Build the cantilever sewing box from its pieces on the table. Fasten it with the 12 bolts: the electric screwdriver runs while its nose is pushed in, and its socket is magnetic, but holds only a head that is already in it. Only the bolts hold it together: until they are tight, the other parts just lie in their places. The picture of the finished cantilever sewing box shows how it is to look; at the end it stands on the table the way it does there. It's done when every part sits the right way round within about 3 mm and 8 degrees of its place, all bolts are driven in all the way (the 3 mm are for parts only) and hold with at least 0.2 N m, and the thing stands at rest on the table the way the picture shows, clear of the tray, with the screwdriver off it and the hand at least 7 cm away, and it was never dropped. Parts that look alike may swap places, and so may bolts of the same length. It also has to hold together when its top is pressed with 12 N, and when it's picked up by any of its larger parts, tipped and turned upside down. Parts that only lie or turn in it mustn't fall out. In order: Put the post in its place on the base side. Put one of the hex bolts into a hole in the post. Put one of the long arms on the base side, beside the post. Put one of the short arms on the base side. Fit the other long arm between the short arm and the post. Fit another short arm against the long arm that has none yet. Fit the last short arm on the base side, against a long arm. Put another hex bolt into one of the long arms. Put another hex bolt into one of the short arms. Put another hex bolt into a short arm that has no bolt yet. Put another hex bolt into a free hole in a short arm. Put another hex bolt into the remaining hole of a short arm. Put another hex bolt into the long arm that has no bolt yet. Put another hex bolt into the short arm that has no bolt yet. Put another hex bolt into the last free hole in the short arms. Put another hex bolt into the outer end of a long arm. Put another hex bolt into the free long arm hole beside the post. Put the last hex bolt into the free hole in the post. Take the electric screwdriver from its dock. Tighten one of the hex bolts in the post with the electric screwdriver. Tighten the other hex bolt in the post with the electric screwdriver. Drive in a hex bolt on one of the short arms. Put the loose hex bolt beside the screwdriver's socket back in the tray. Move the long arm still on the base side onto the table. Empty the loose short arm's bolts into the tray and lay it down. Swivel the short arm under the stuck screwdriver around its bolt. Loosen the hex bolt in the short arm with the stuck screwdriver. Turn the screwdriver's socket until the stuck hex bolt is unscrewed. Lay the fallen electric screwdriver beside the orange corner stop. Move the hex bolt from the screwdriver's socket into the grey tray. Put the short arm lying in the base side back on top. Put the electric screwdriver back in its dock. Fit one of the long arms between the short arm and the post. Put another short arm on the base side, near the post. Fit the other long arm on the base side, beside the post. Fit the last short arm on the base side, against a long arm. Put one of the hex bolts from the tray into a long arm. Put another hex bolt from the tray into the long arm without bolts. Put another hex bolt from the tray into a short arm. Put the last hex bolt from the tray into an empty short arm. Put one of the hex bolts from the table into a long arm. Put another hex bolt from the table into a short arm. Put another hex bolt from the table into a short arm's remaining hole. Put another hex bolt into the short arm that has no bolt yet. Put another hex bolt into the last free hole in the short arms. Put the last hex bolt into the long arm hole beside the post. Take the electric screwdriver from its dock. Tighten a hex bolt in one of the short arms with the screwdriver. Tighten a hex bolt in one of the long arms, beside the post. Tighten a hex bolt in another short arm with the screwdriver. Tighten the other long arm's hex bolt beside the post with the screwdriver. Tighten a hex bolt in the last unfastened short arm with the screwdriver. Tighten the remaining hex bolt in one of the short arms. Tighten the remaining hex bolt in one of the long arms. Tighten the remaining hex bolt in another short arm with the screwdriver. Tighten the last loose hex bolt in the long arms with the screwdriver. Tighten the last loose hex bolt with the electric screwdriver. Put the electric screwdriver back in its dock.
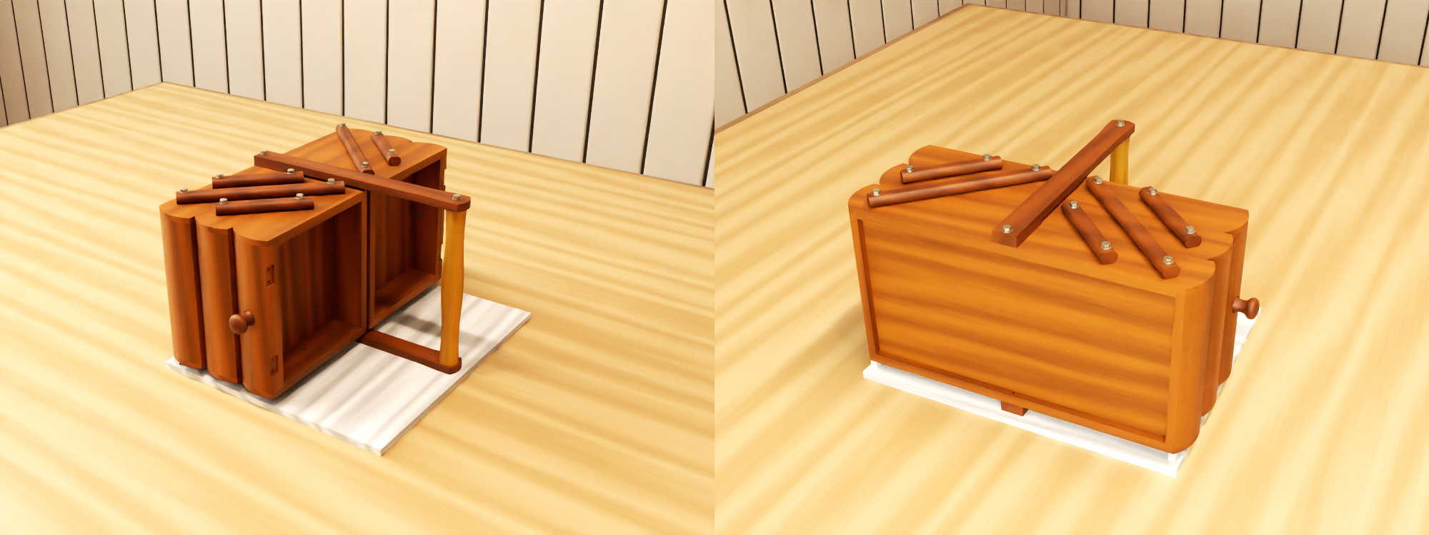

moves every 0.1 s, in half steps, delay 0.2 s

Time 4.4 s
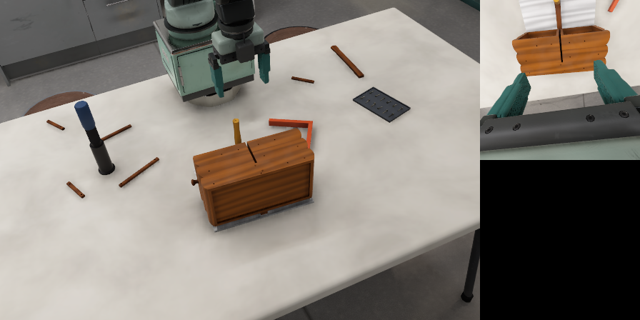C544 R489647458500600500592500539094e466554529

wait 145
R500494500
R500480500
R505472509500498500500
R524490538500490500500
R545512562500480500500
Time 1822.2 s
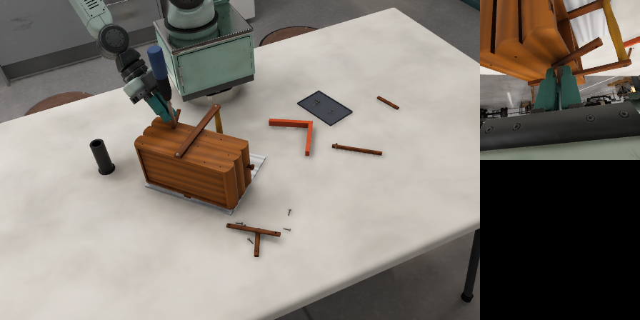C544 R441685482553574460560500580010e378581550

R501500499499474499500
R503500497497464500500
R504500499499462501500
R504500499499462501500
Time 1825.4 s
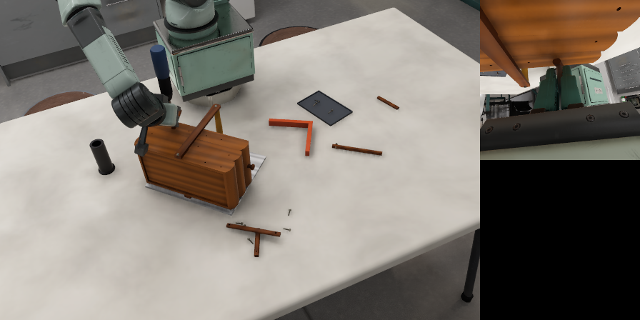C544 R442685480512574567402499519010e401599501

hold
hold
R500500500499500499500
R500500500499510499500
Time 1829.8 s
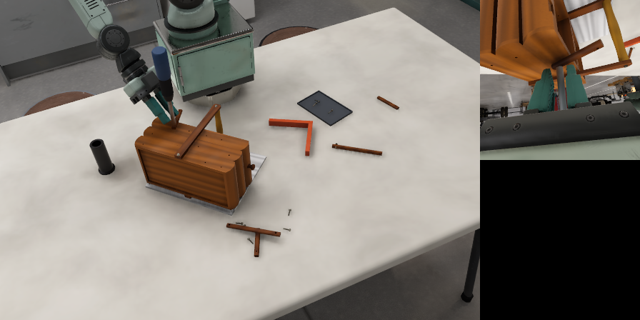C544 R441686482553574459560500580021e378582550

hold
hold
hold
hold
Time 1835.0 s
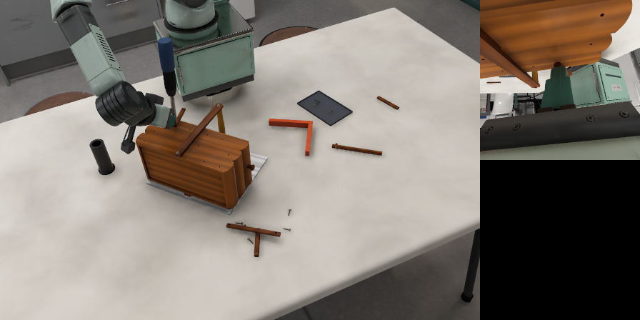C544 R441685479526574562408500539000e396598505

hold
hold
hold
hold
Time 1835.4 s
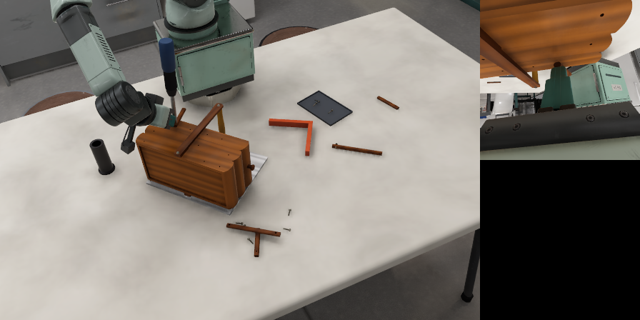C544 R441685479526574562408500539000e396598505

hold
hold
hold
hold
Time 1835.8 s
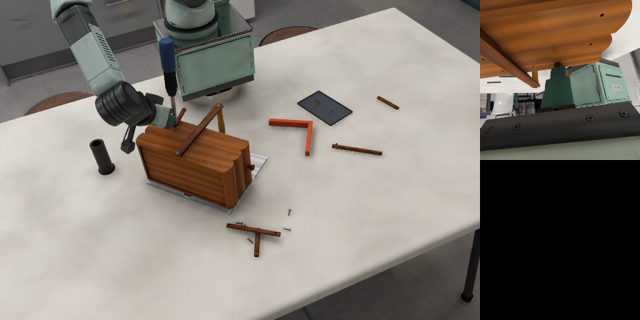C544 R441685479526574562408500539000e396598505

hold
hold
hold
hold
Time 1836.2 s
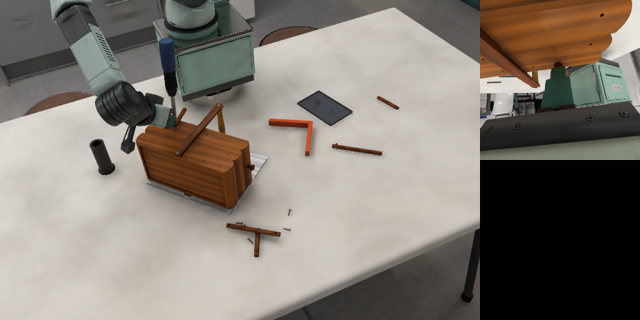C544 R441685479526574562408500539000e396598505

hold
hold
hold
hold
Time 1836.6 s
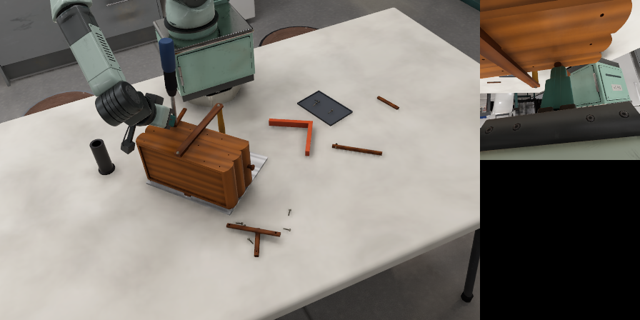C544 R441685479526574562408500539000e396598505

hold
hold
hold
hold
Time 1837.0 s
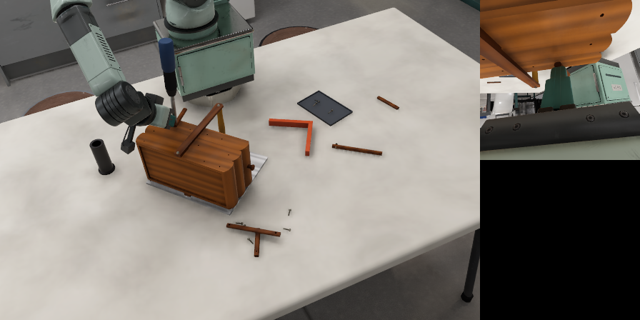C544 R441685479526574562408500539000e396598505

hold
hold
hold
hold
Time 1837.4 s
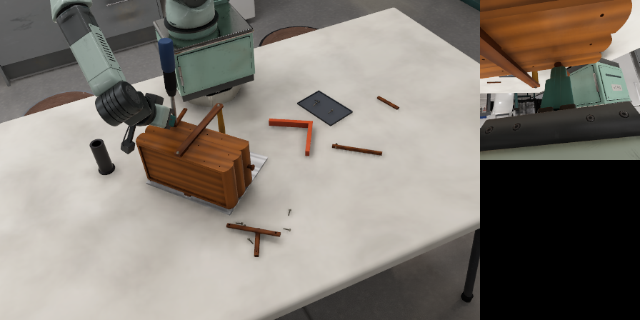C544 R441685479526574562408500539000e396598505

hold
hold
hold
hold
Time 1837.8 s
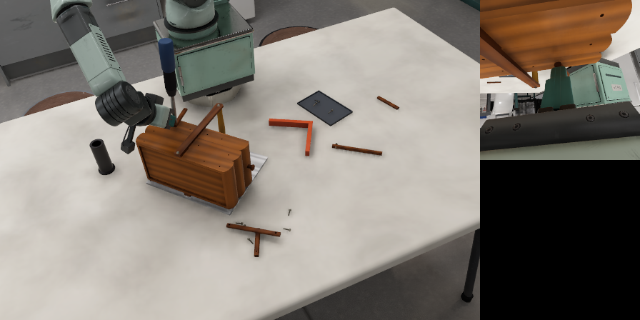C544 R441685479526574562408500539000e396598505

hold
hold
hold
R500500500500500500523
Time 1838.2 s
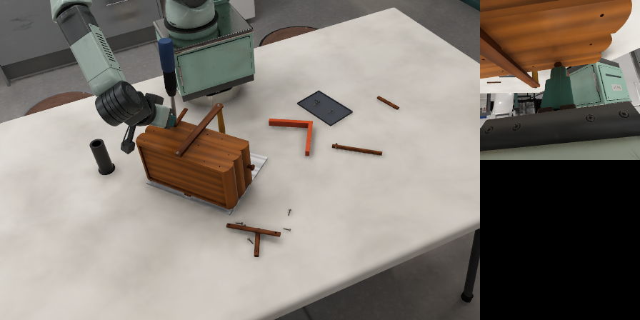C544 R441685479526574562408500539000e396598505

hold
hold
hold
hold
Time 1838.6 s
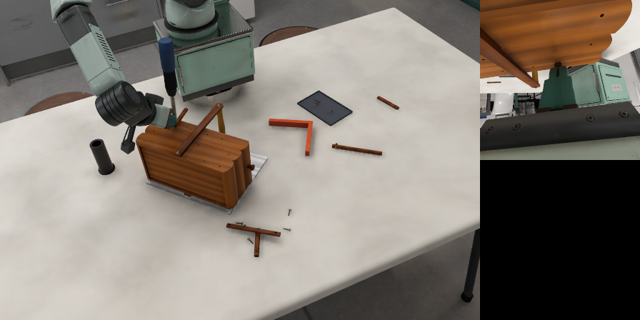C544 R441685479526574562408500539016e396598505

hold
R499500499
R499500496
R499500496
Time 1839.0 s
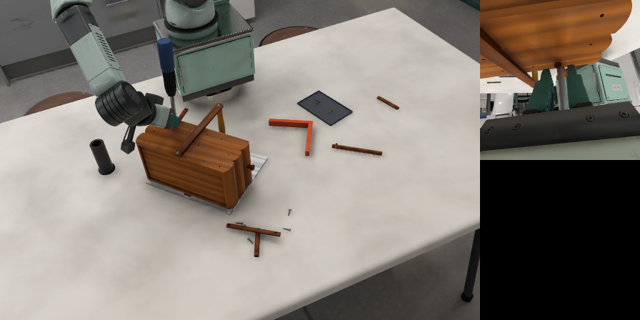C544 R441685479526574562408500539023e396598505

R499500496
R499500496
hold
hold
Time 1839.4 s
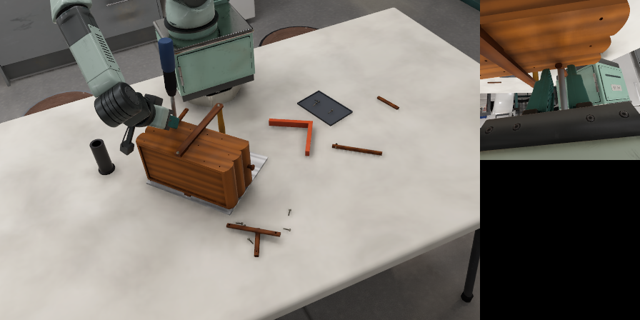C544 R441685478526574562408500539023e397598505

hold
hold
Re514486495
hold
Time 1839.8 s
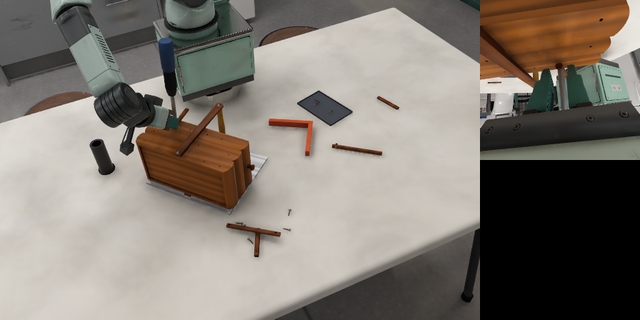C544 R441685478526574562408500539023e397599505

hold
hold
hold
hold
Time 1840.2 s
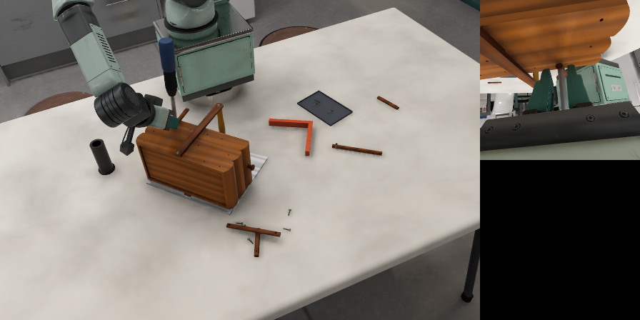C544 R441685478526574562408500539023e399597504

hold
hold
hold
hold
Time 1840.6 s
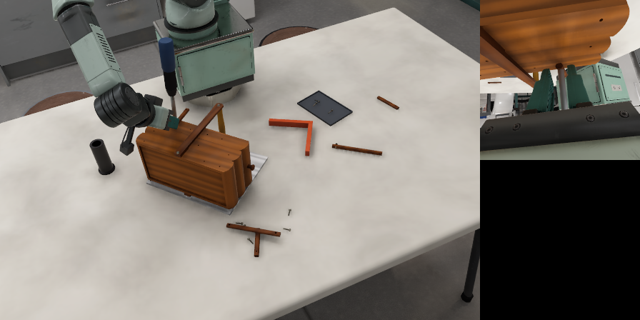C544 R441685478526574562408500539023e398597504

R501500501
R503500506504498499500
R504500510506494497500
R505500511506492497500
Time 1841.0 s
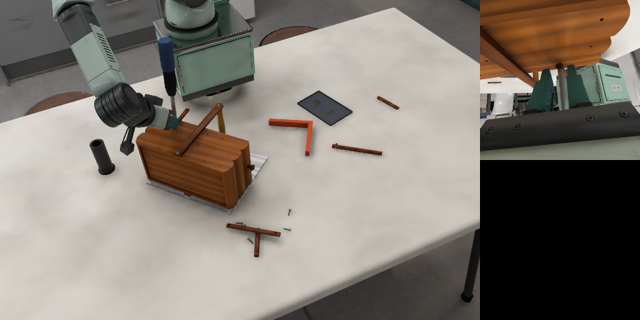C544 R441685479526573563408500539023e399597504

R505498511504492499500
R504498510504494499500
R505500509506494497500
R507500510506494497500
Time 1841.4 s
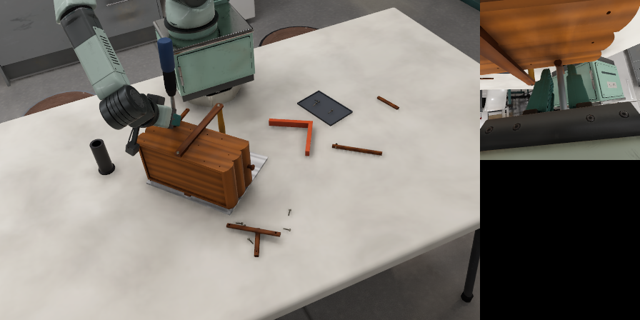C544 R442685481524571567406500534023e399598503

R504498510504494499500
hold
hold
hold
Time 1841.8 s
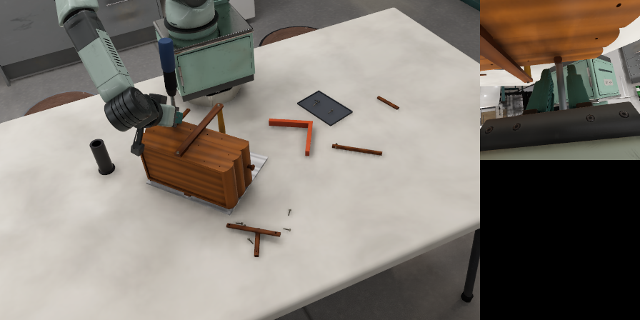C544 R443685483522568570405500530023e400599502

hold
Re510492496
R500500500500500500503
R500500500500510500500
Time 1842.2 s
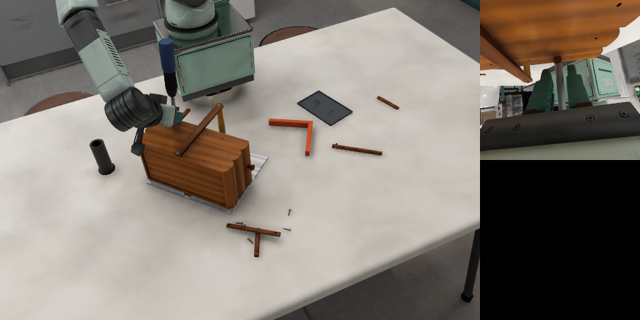C544 R443685483522568570405500530023e401598502

R501502501500524500500
R501500501500532500496
R500500500500534500500
R499500499500536500500
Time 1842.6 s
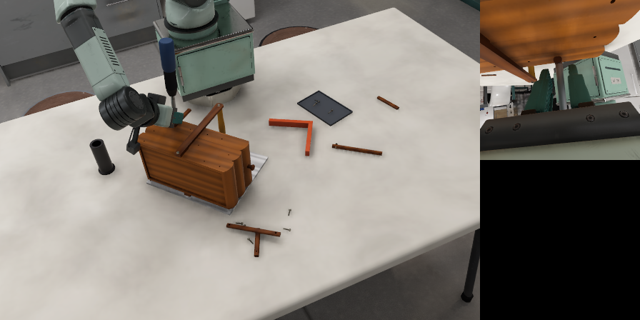C544 R443685483532568566410500544026e398597505

R500500500500536500500
R500500500500534500500
R500500500500534500500
R500500500499536499500
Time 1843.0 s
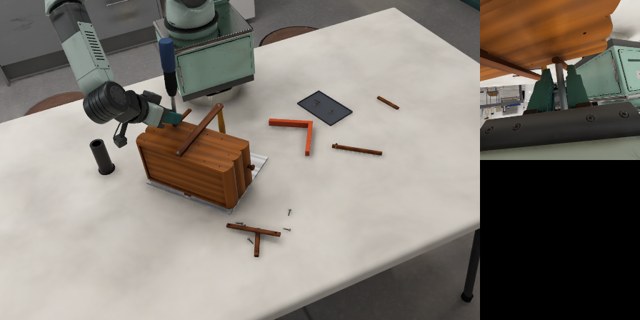C544 R443685483548568555425500566022e393595511

R500500500499534499500
R500498500500534500500
R501500499500534500500
R499500499500534500500
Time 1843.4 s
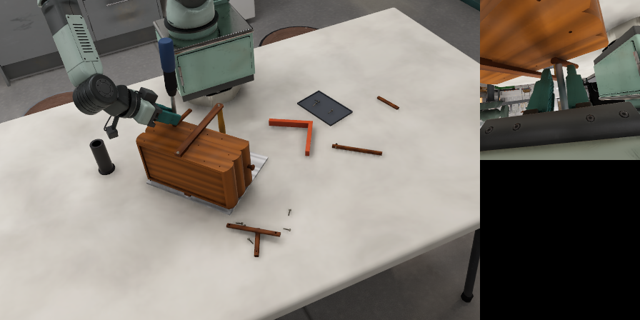C544 R443685483561568540445500583022e388592518

R499500499500534500500
R500500500500534500500
R501498501500534500500
R500498500500534500500
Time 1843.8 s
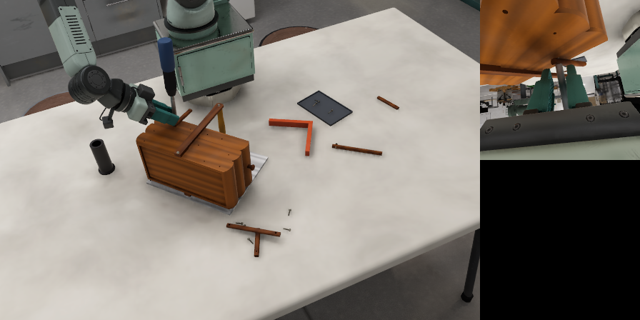C544 R443685483570568523469500595022e384589525

R500500500499534499500
R500500500499536499500
R500500500500534500500
R500500500500534500500
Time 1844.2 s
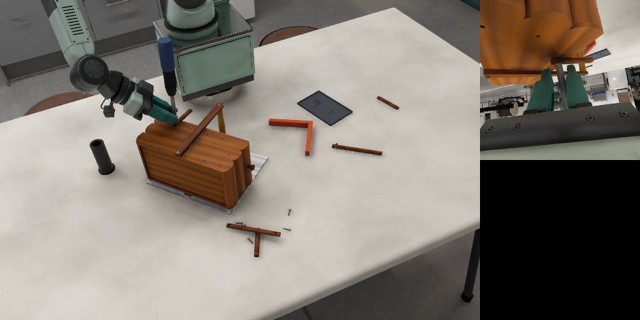C544 R443685482573568504494500600022e381586534

R500500500500534500500
R497500500500534500500
R497500500500534500500
R500500500500536500500
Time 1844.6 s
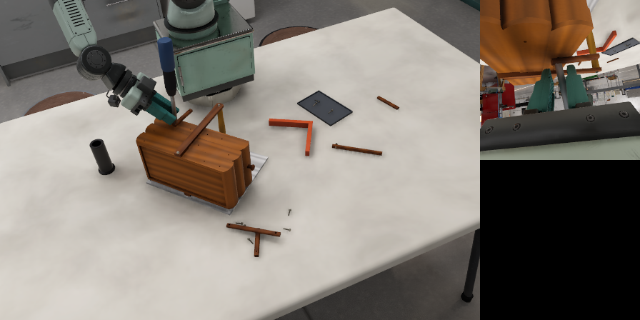C544 R443685482572568485520500598022e379585541

R500500500500536500500
R500500500500534500500
R500500500500534500500
R500498500500522500500
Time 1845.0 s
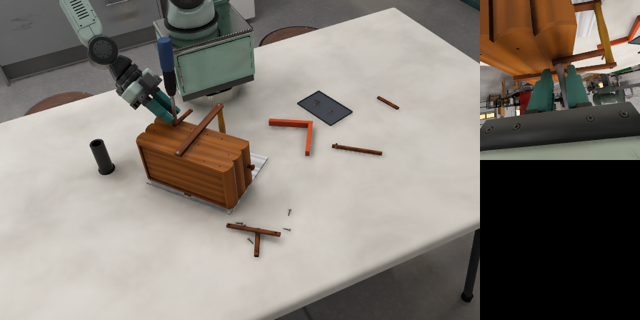C544 R443685482565568466546500589022e376585550

R500498500500508500500
hold
hold
Re493510507
